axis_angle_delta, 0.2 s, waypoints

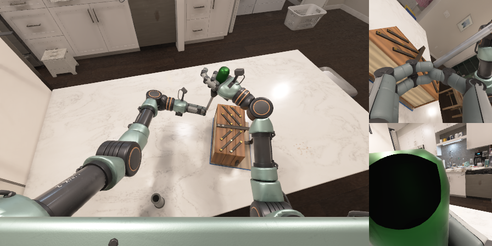R 609 -72 406, 68 72 13, 73 -67 -10, 0, tips 0 5 137, 12 -31 60, -12 -32 62. L 559 -97 225, -15 -98 -16, -68 -2 74, 0, tips 0 5 128, 12 -5 130, -12 -4 130. Base. Head 0 56. Camera 126 -1 785, 56 0 -83, 0 -100 0

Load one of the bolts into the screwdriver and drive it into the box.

right position: 0.0 0.1 0.1; rotation: -0.43 0.14 0.89 0.8; thumb: 0.0 1.3 -0.7; index: 0.0 3.9 -4.1; middle: 0.0 4.2 -4.2
left position: 0.0 0.0 0.0; rotation: -0.02 -0.67 0.74 0.2; thumb: 0.0 -0.2 -0.1; index: 0.0 0.0 0.0; middle: 0.0 0.1 -0.1
base: 0.0 0.0 0.0
head: 0.0 0.1
